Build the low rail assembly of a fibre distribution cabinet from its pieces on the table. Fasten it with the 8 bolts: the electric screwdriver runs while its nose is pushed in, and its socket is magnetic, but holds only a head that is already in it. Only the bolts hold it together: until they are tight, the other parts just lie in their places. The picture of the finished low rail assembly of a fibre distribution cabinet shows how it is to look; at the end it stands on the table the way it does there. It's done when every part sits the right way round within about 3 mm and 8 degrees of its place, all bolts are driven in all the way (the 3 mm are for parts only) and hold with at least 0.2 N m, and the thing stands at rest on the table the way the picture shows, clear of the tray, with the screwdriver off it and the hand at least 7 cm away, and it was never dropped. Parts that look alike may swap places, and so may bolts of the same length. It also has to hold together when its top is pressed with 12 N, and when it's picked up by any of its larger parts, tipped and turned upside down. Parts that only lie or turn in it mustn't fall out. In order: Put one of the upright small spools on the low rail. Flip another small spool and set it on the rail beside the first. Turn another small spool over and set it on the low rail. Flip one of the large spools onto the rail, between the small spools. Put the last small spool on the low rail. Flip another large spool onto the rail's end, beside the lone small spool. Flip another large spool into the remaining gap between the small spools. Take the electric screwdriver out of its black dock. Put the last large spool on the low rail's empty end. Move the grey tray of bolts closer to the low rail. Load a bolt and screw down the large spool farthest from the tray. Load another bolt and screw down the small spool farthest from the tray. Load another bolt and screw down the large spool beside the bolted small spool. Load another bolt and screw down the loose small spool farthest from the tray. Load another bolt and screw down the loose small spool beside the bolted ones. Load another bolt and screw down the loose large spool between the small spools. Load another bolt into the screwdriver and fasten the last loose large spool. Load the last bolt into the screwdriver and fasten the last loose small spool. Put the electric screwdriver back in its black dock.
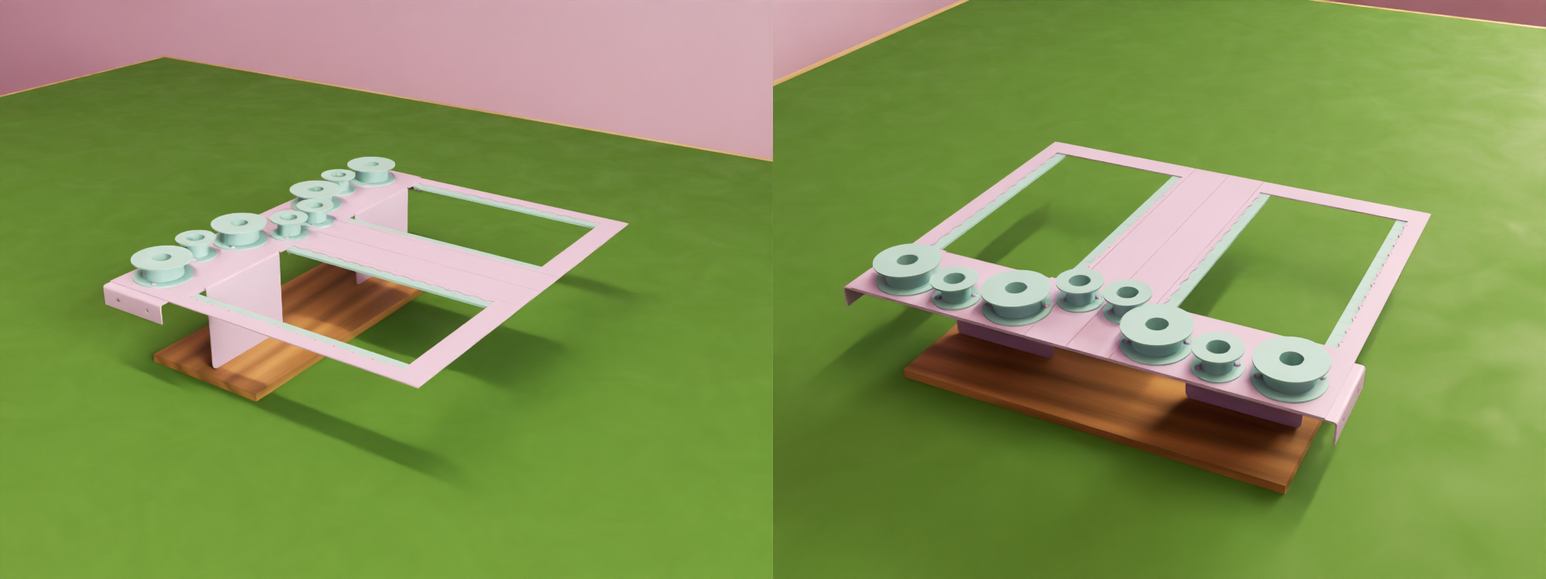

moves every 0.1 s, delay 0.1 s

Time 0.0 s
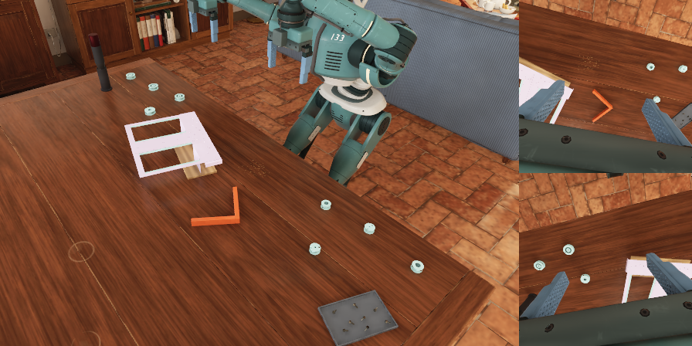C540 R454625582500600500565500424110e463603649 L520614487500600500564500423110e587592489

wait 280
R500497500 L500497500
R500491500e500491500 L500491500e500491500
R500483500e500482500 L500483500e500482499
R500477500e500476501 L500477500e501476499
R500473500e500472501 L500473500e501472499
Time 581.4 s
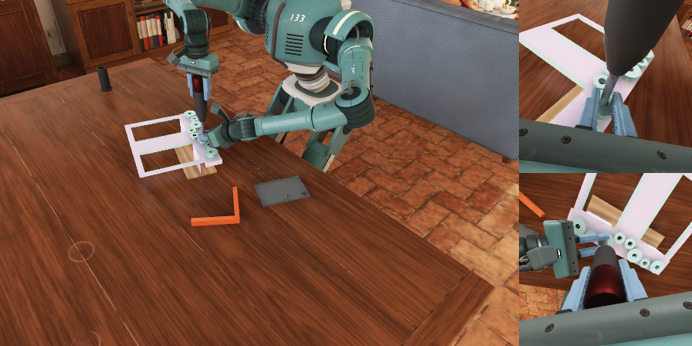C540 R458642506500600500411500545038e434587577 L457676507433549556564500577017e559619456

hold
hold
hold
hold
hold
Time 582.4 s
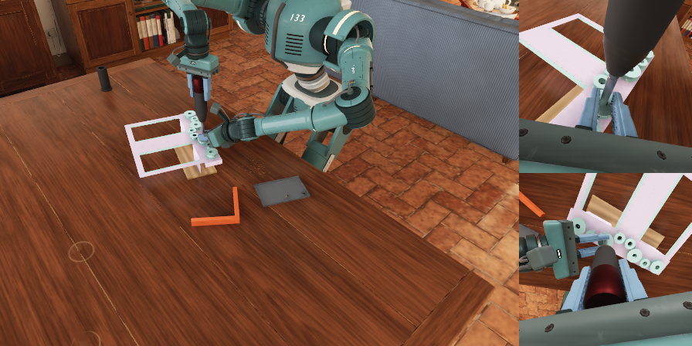C540 R458642506500600500410500545038e434587577 L457676507433549556564500577017e559619456

R500504499e495528497
hold
hold
hold
hold
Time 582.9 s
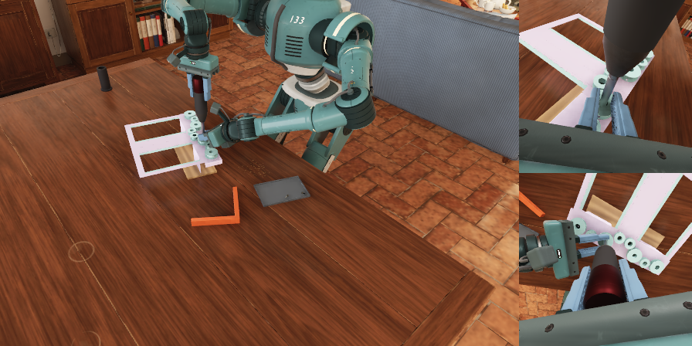C540 R458642506500600500410500545038e433593576 L457676507433549556564500577017e559619455

hold
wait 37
R500503500
R500501500
R500497499
R500495499
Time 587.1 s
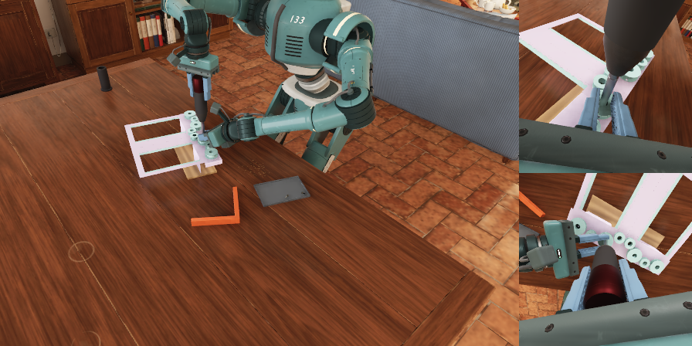C540 R458642506500600500411500545038e433593576 L457676507433549556564500577017e559619455

R500491500
R499485500
R500479500 L501500499
R500478500 L503498497
R500481500 L510495492499500499500
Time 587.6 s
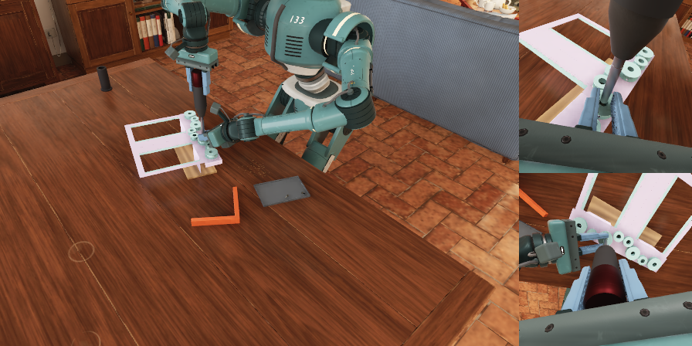C540 R457637506500600500410500545038e434591576 L457676507433549556564500577017e559619455

R500486501 L518492487
L526491481497500497500
R500497500 L531492476494500493500
L536493473490501489500e522461500
L541495471487501486500
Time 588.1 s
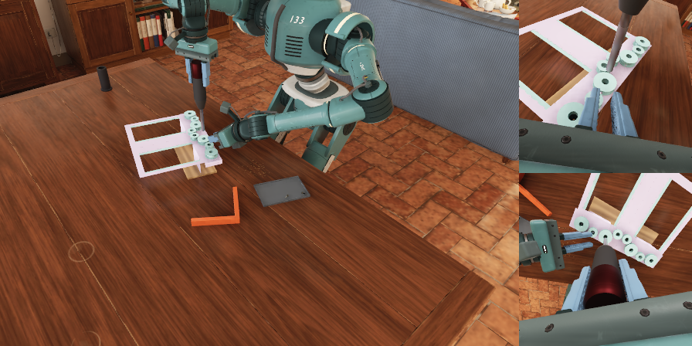C540 R457631506500600500410500545038e435588576 L467673499436555553564500577017e570612454

L543500470486501484500e525472504
L543506470486501483500e526491504
L543513469486501483500e525503504
L544517469485501483500e522506503
L545520469486502483500
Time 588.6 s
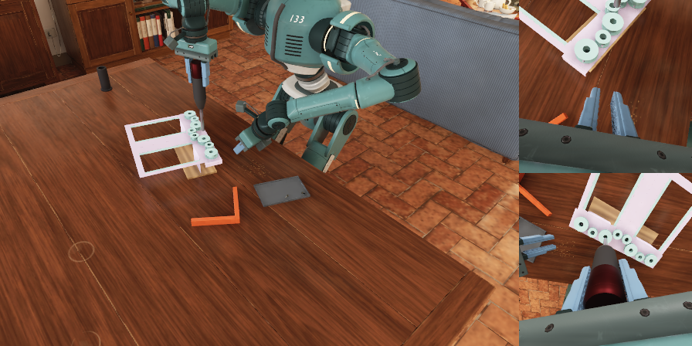C540 R457631506500600500410500545038e435588576 L489674483455581537565501576017e583601456

L545518467486502483500e517505504
L546519468486501483500
L547518469486501483500e517510504
L545517469486501483500
L543519471487501484500
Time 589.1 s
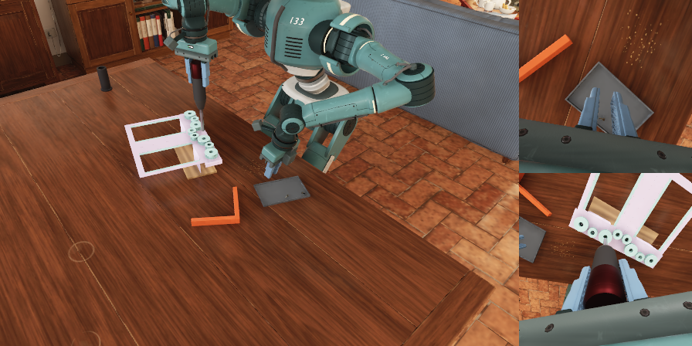C540 R457631506500600500410500545038e435588576 L513684467483597515568501574017e594605458

L531519479490501488500e505508501
L517518489495501493500
L506512496
L501505499
L500500501499500500500
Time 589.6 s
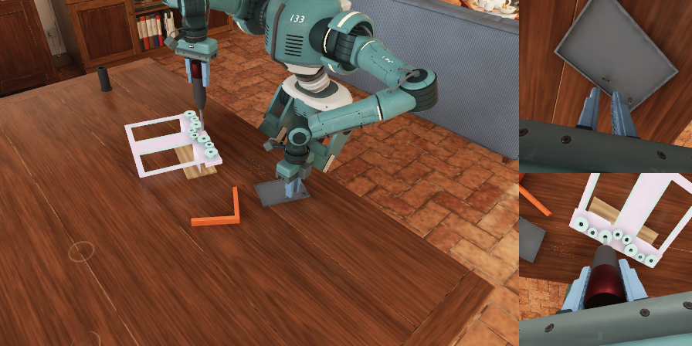C540 R457631506500600500410500545038e435588576 L526693457500600502569499573017e596608458

L500500501
hold
hold
hold
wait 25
L497501502
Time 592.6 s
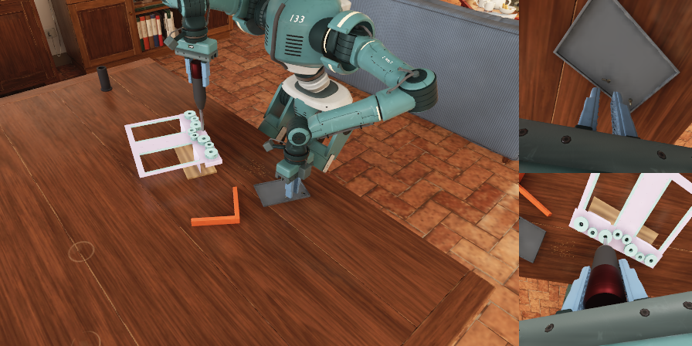C540 R457631506500600500410500545038e435588576 L526693457500600501569499573017e596608458

L494502504
L490505507
L489508508
L492509507
L496508504
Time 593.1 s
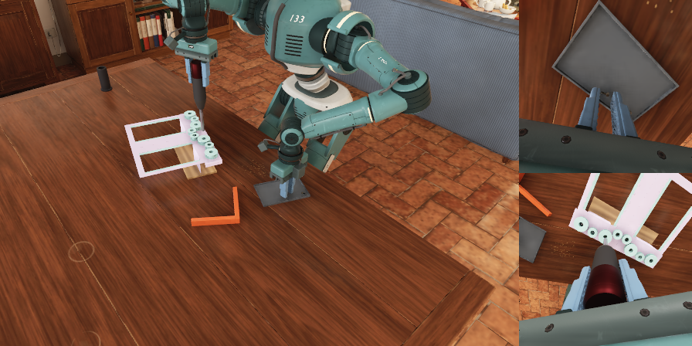C540 R457631506500600500410500545038e435588576 L522696460500600501569499573017e591609457

L499507501
L500504500
L500502500
hold
L501500500500500500483
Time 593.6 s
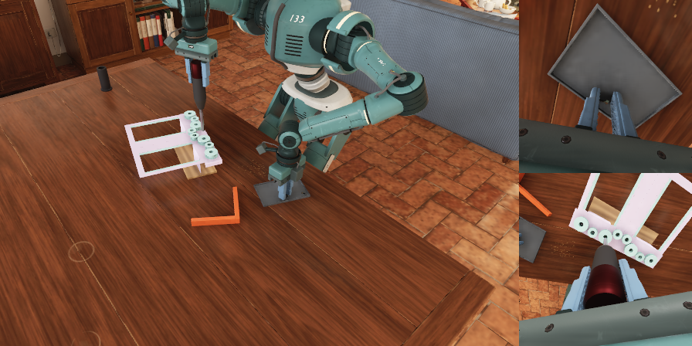C540 R457631506500600500410500545038e435588576 L522698461500600501569499573017e589610456

hold
hold
hold
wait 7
L500500500500501500500
L500500500500505500500
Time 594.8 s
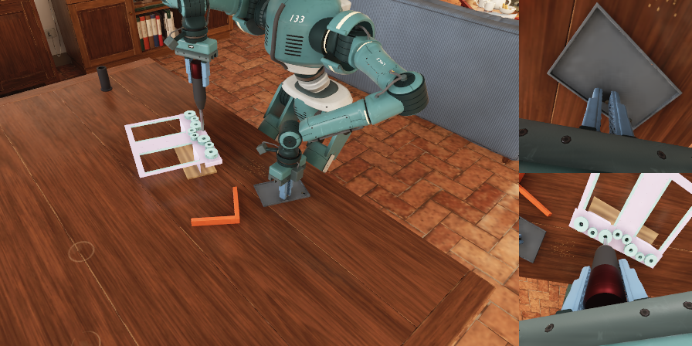C540 R457631506500600500410500545038e435588576 L522698461500600501569499573011e589610456

L500499501500509500500
L500499503500516500500
L500500504500523500500
L500500505500526500500
L500500504500525500500
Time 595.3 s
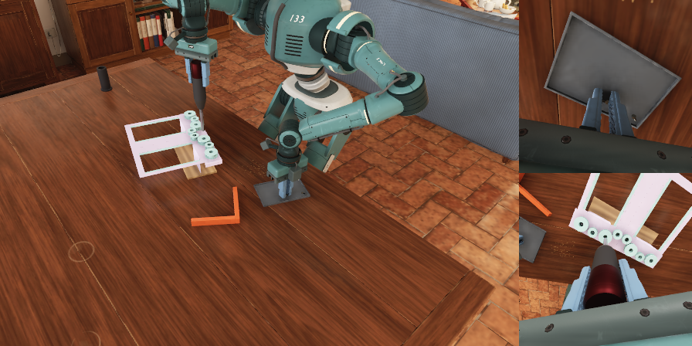C540 R457631506500600500410500545038e435588576 L522698462500600501586499551011e589610456

L501500503500519500500
L501500502500512500500
hold
L500500500500501500514
L500500500500500500506
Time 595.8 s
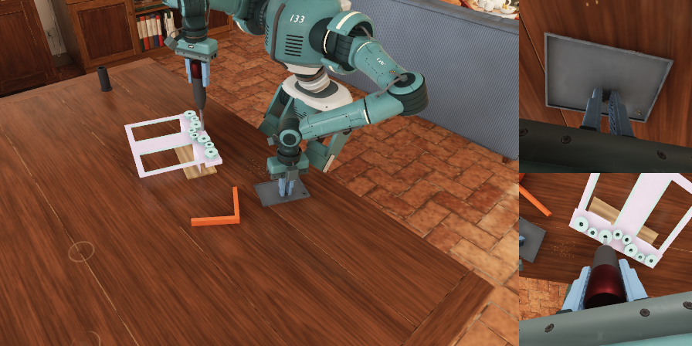C540 R457631506500600500410500545038e435588576 L522698463500600500596500528011e589610456

hold
hold
L500499500
L500495500
L500491500500501500500
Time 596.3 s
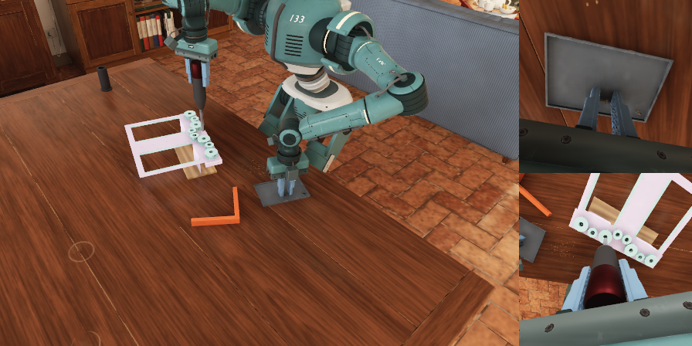C540 R457631506500600500410500545038e435588576 L522698463500600500596499528017e589610456

L500487499500508500500e503493501
L499487499500517500492
L499492498500531500500
L498497498500543500500
L498500497500549500500
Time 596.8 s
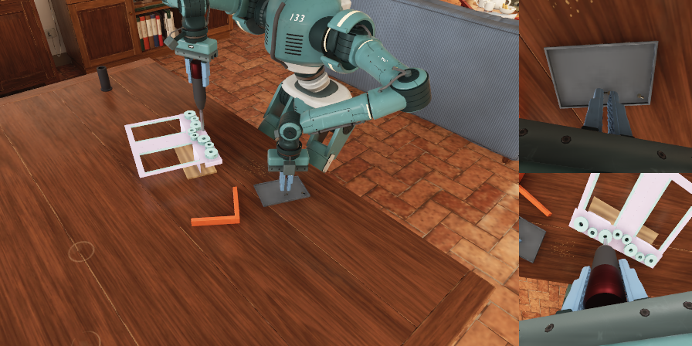C540 R457631506500600500410500545038e435587576 L522693462500600500600500495008e591608457

L498500498500551500500e495497499
Re501502500 L498500498500551500500
L497500498500549500500e495497499
L498501497500543499500
L497499497500536500500
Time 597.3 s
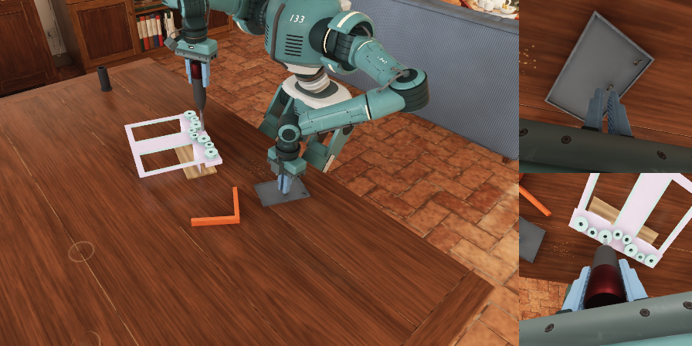C540 R457631506500600500410500545038e435588576 L521693460500600500558500418008e590608456

L500501499500525500500
L499500499500515500500
L500500500500507500500
hold
hold
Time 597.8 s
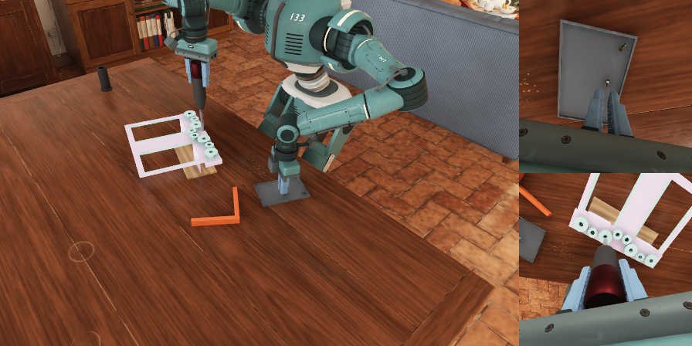C540 R457631506500600500410500545038e435587576 L520693460500600500528500404008e588607456

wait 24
L500502500
L501507501
L502511501
L502512500
L501509500
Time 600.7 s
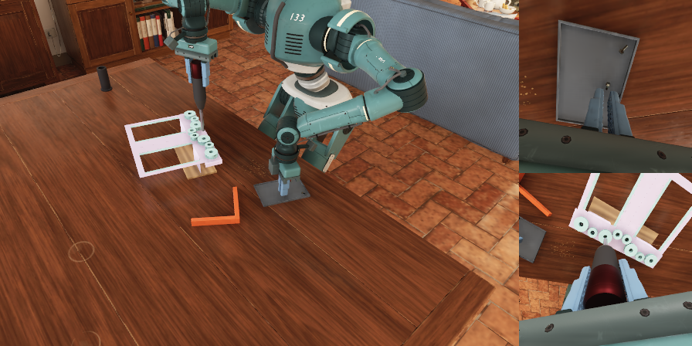C540 R457631506500600500410500545038e435587576 L520695460500600500528500404008e588607456

L501506501
L500503500
hold
hold
L500501500500500500492
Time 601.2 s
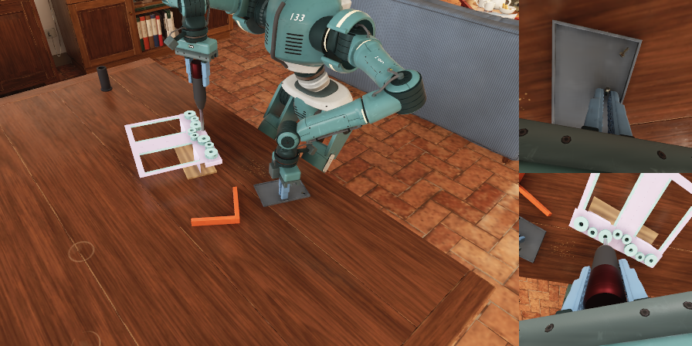C540 R457631506500600500410500545038e435587576 L521698460500600500528500404008e587608456

hold
L499500501
hold
hold
hold
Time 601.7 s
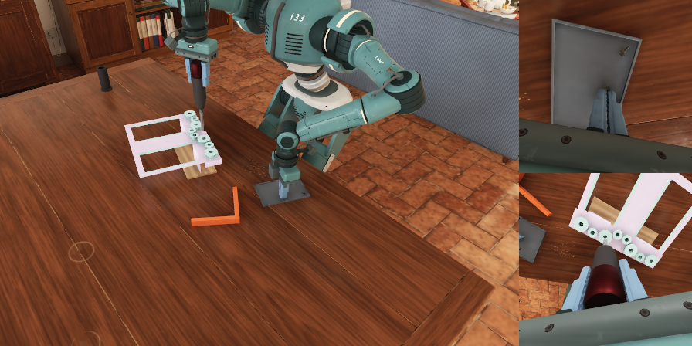C540 R457631506500600500410500545038e435587576 L520698460500600500528500404001e587608456

hold
hold
hold
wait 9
R504496500 L500496500
R510493499 L500489500
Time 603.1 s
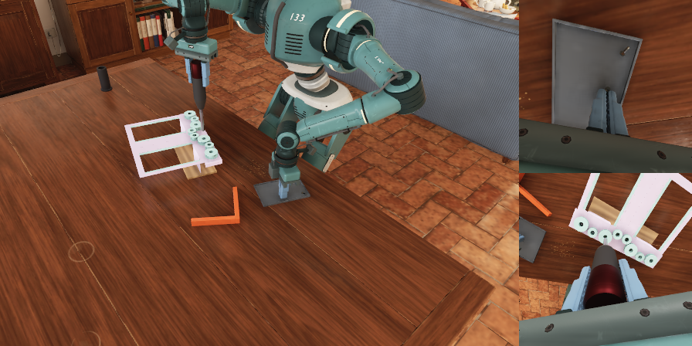C540 R457631506500600500410500545038e435587576 L520698460500600500528500404002e587608456

R520486497 L497483504501495502500
R529480497 L493480508504489505500
R533478498 L487483513509480508500
R532480499 L483489518514472511500
R524486499 L480492521518468512500
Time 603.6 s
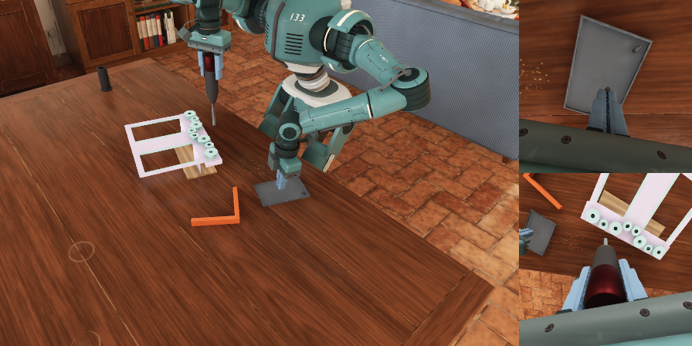C540 R469624505500600500410500545038e439583572 L518690463493600506543508410002e591607457

R514493499 L480491522520468511500
L479490522522468509500e509502503
R501499500 L479489521523469508500
R500501501 L479490520525470507500
R500502501 L480490520527471505500
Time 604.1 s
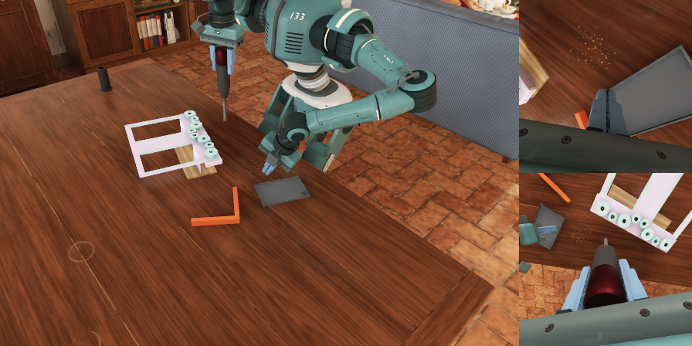C540 R475621504500600500410500545038e442580570 L507685475466589530579544458002e596609458

R500501500 L479489520529473504500
R500501500 L479488521530475503500
R500501500 L480489521531477501500
R500501500 L482488521533478500500
R499501500 L482488520535480499500
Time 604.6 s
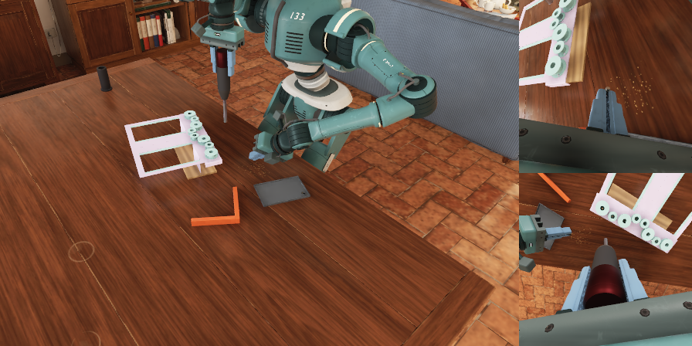C540 R476622504500600500410500545038e442581570 L496680486442566549581552526002e597613459

L482487520535483498500
L481488519535485498500
L481489519535487497500e489518499
L480491519529491498500
L479493518518495499500
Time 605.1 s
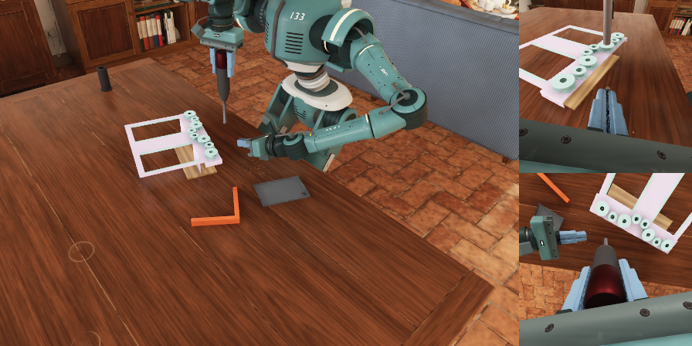C540 R475623504500600500410500545038e442581570 L486673496428533561567514573002e593622459

L483496515509498499500
L487498511
L492499506
hold
hold
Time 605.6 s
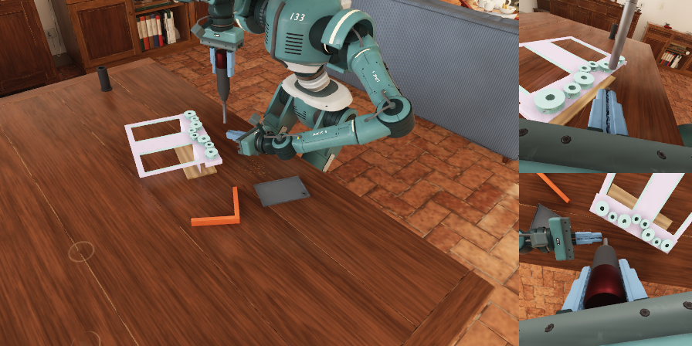C540 R475623504500600500410500545038e442581570 L478671503425523562564500577002e586627458

hold
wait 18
R501500500
R502502499
R504505498
R505507497
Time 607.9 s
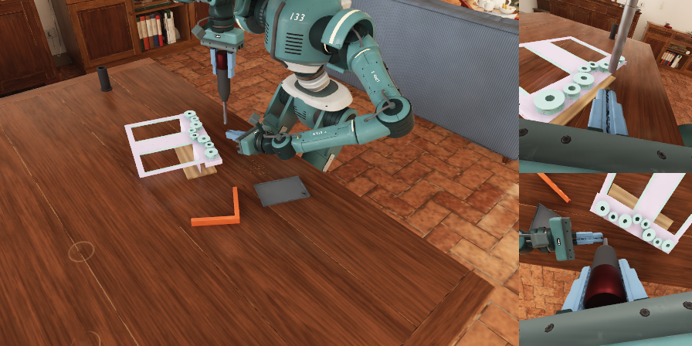C540 R476624504500600500410500545038e442582570 L478671503425524562564500577002e586627458

R505507497
R504506497
R503505498
R501504500
R500503500500494500500
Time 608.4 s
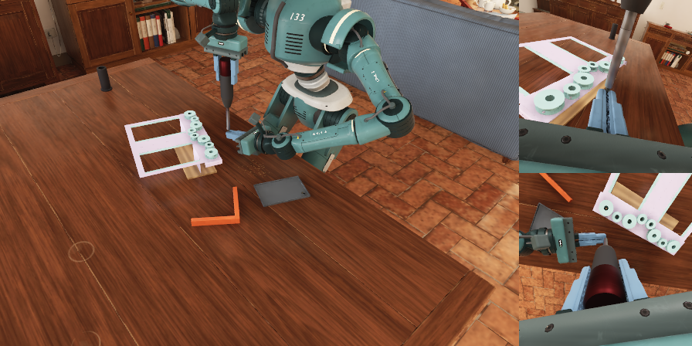C540 R478628503500600500410500545038e443583568 L478671503425524562564500577002e586627458

R500501500500484500500
R500500500500474500500
R500499500500467500500
R500499500500464500500
R500499500500464500500
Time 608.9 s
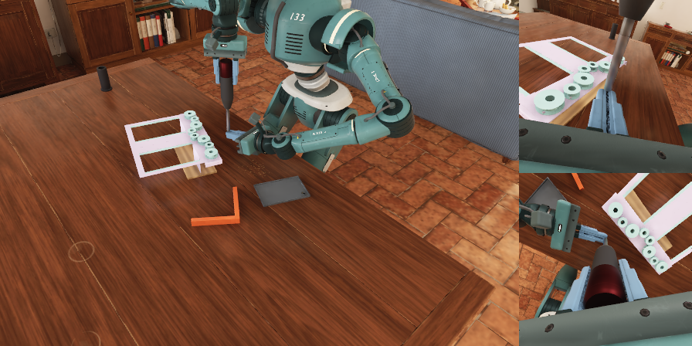C540 R478628502500600500400500505038e442585568 L478671503425524562564500577001e586627458

R500499500500464499500
R500499500500464499500
R501499500500463500500
R501499500500463500500
R501499500500464499500
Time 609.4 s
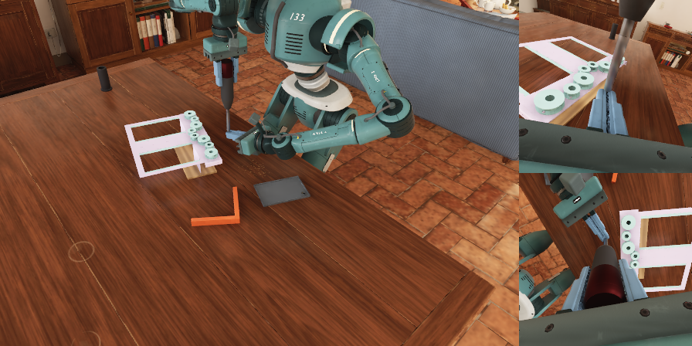C540 R478629502500600500419500442038e442588567 L478671503425524562564500577001e586627458

R500499500500464499500
R501499500500463499500e501494502
R501499499500463499500
R501498499500468499500
R501498500500476499500
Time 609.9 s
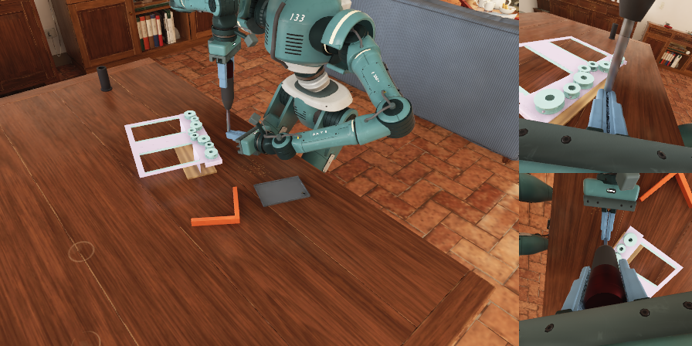C540 R478629502500600501471501404038e442588567 L478671503425524562564500577001e587627458

R500498501499486499500
R500497501
R500497501500499499500
hold
hold
hold
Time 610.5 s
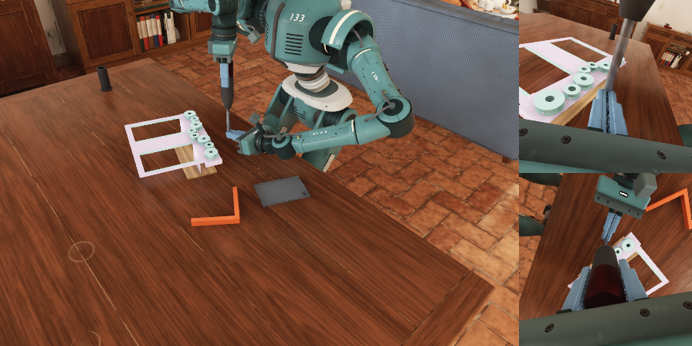C540 R478628502500600500489500401038e442589567 L478671503425523562564500577002e587627458

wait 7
R500498500
L500501500500500500516
hold
R500497500 L501501500
R500495500 L503500499
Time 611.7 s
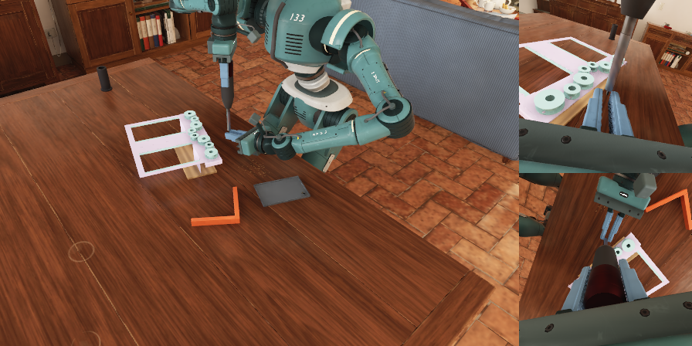C540 R478628502501600500489500401038e442589567 L478671503425523562564500577015e587627458

R500493500500504501500 L506500495
R497494496500517501500 L507500489499500498500
R493497492500531500500 L504499481497499496500
R489501490500542500500 L494498472493500492500
R488504489500548500500 L485498465490500488500e479471491
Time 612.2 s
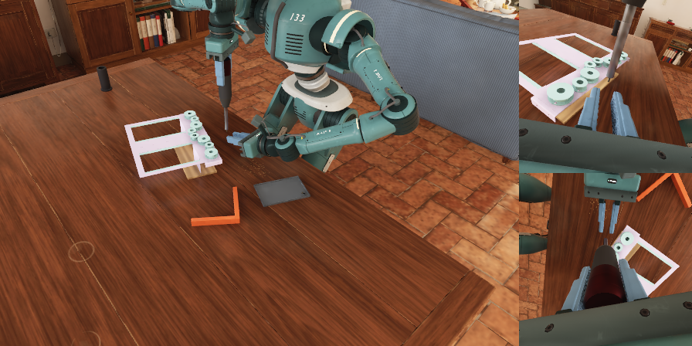C540 R476627500501600500458501409038e443587566 L480671497426528561564500577018e589625458

R487505488500550500500 L481498464489500487500
R487505487500551500500 L483500469491500488500
R488504487500552501500 L490505481494500493500
R489503487500551501500 L496507493
R489504488499551500500 L500506500
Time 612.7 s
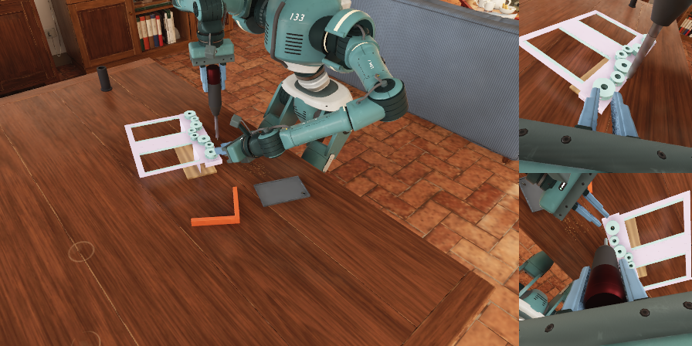C540 R469630493501600501402501479038e446586564 L472672483433549556564500577018e578613454

R488504488499548500500
R490506491500536500500
R494508494500523500500
R497508498500511501500
R499505500
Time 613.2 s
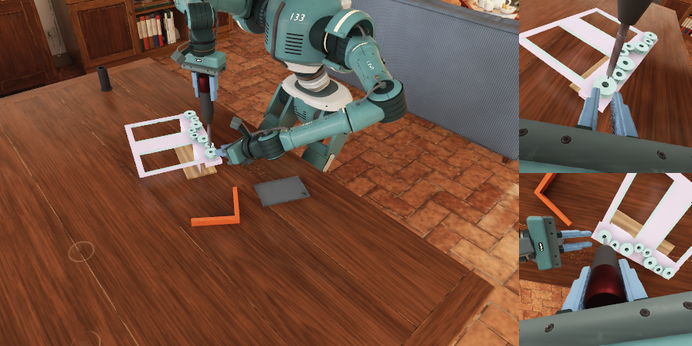C540 R464634489501600500410501543038e448587562 L472673483433549556564500577018e577614455

R500502500500500500500
hold
hold
L500500500500500499500
hold
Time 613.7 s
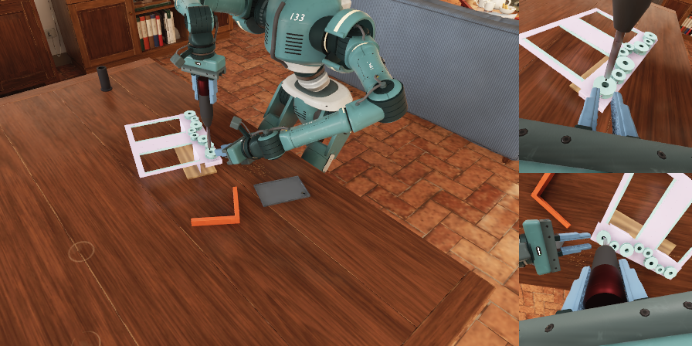C540 R464635489500600500410500544038e448588562 L472673483433549556564500577018e577614455

L500500500500500500500
hold
hold
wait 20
R502499500 L498500502
R503500499 L496501503
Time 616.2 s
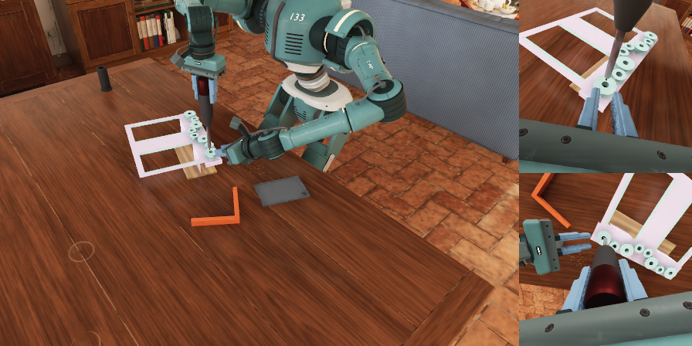C540 R464635489500600500410500544038e448588562 L472673483433550556564500577018e577614454

R503503498 L492502506
R502504498 L489502508
R502505499 L488503511
R501505500 L489503511
R501505500 L491503509
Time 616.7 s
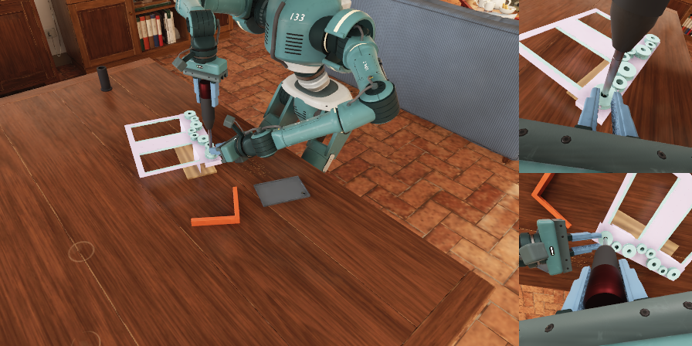C540 R465637488500600500410500544038e448589561 L467674487433550556564500577018e573614454

R500503500 L492503506
R500502500 L495504504
R499502500 L498504502e495499500
R500503500 L500503501
R500505500 L500502500
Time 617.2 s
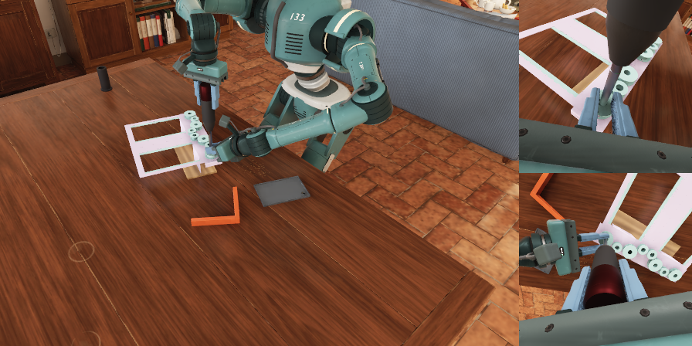C540 R465639488501600500410501544038e448590561 L465676489433550556564500577018e569615454

hold
R500504501 L500502500
hold
R500500500
hold
